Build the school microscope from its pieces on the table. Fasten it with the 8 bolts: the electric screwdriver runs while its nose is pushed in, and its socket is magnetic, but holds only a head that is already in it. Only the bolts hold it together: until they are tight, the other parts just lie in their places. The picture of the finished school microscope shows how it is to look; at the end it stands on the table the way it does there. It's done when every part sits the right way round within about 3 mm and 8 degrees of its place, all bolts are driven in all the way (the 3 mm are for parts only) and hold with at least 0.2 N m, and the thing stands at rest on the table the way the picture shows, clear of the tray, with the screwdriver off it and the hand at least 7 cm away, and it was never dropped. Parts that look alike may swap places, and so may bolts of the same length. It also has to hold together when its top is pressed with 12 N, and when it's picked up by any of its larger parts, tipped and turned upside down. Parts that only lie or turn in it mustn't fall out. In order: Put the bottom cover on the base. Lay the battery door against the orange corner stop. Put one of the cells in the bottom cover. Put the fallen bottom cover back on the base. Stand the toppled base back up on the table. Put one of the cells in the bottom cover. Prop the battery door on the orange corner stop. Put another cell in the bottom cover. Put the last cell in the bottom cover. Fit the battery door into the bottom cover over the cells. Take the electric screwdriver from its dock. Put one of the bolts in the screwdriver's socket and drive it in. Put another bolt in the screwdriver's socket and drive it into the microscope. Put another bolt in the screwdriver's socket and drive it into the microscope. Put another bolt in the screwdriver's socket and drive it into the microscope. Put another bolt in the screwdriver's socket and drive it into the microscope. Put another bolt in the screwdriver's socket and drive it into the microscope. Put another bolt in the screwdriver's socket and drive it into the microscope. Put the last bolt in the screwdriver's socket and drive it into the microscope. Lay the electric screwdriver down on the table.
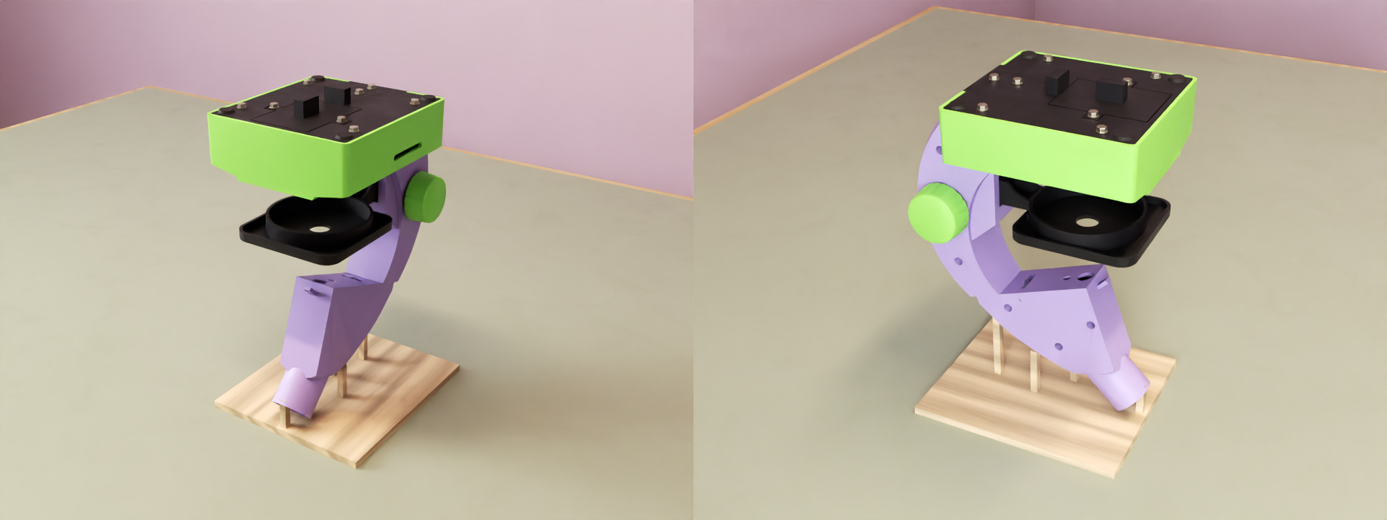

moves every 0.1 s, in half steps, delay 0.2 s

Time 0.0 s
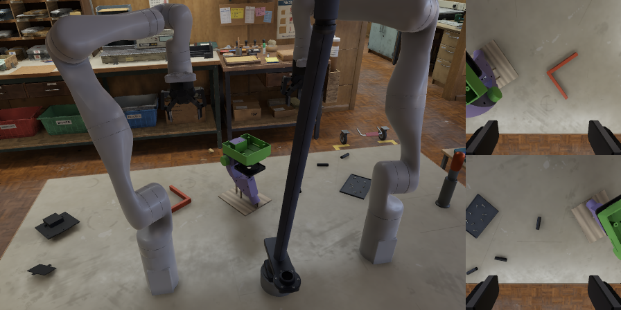C530 R556612527500600500401500486085e606531467 L457615508500600500401500486085e407538448

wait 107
L494504499500496500500
L481508497500490500500
L458518494498480499500
L433530489499468497500
L413540485499458497500
L400542483496454498500
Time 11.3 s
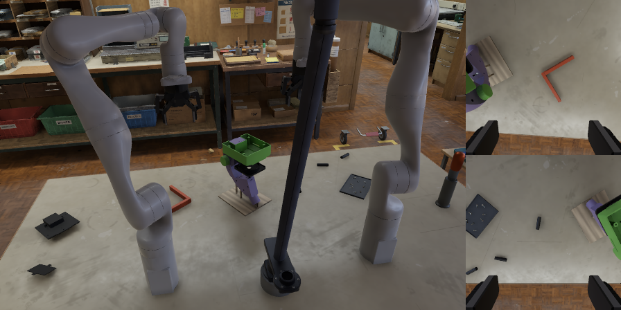C530 R556612527500600500401500486085e606531467 L448619507500600499404500471085e404538442

L395544485496452498500
L392544486496450498500
L395544485496450498500
L396544483496450498500
L398544482497452501500
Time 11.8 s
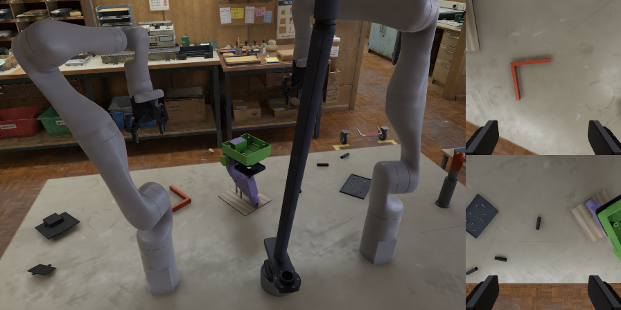C530 R556612527500600500401500486085e606531467 L420631503503600497427500432085e398539430

L398544480496452500500
L398544480496450500500
L397546481497450501500
L400546483496452503500
L398548482495452502500
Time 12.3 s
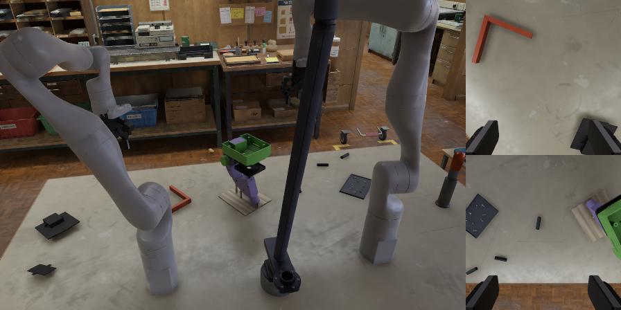C530 R556612527500600500401500486085e606531467 L393644498506600495465498406085e390542426

L399546485495452502500
L397546486495450502500
L397544486495450502500
L397544486495452502500e450538512
L394544487494452503500
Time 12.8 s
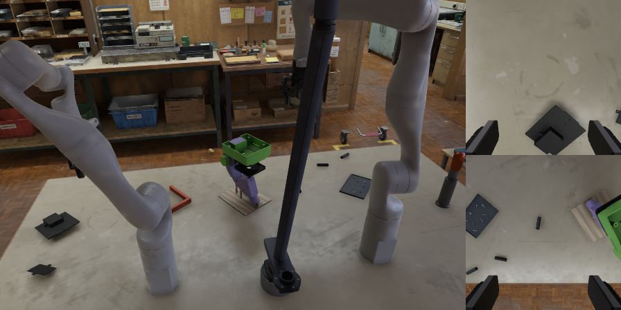C530 R556612527500600500401500486085e606531466 L365656493509599493511492401085e379550428

L392544486494452503500
L397544486494452503500
L401548486494452503500
L422558490494454503500
L449568493494456503500
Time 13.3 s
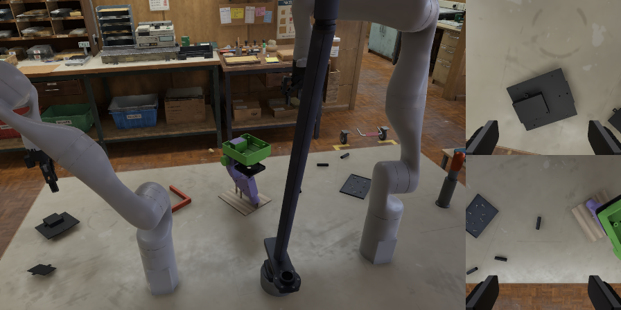C530 R556612527500600500401500486085e606531466 L336669489511599491554487417085e366562433

L476564499494466503500e475536518
L492546502496478503500
L500526504499490502500
hold
hold
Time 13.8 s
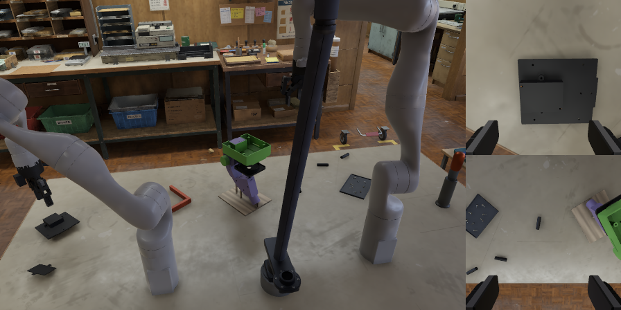C530 R556612527500600500401500486085e606531467 L329682488512599490575484436085e359571438

hold
hold
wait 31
L500502500500500500494
L503510499
L504522497
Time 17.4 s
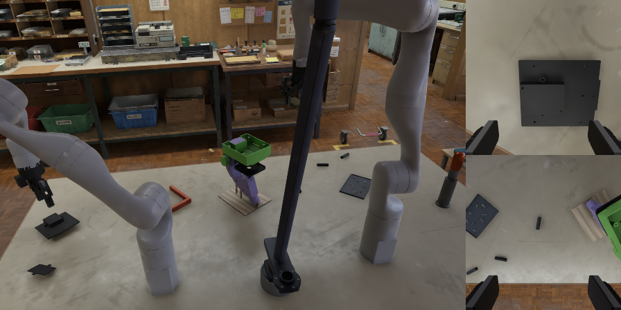C530 R556612527500600500401500486085e606531467 L329683488512599490575484436085e359570438

L503538495
L503548495502500501500
L503550495
L503544495
L503536495
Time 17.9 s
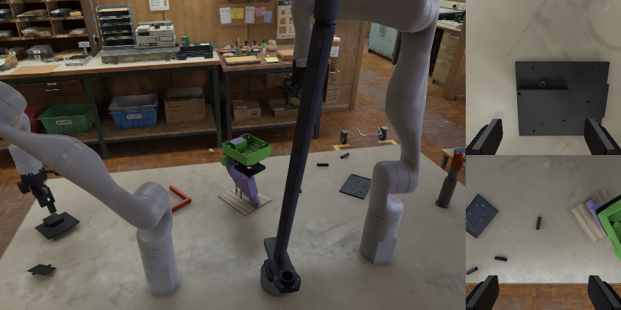C530 R556612527500600500401500486085e606531467 L330692488512599490575484435079e357574438

L504530497
L503522499
L503516499
L502508501
hold
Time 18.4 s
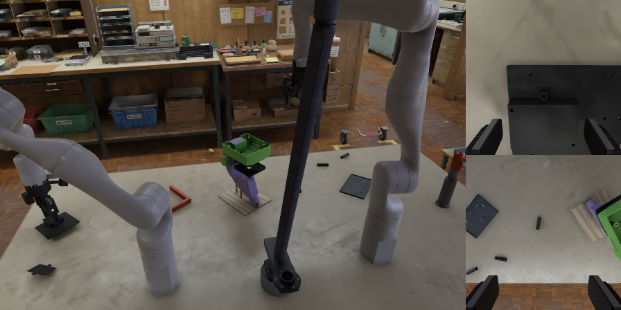C530 R556612527500600500401500486085e606531467 L331700487512599490575485435079e355577439

hold
L498500499500500500475
hold
hold
hold
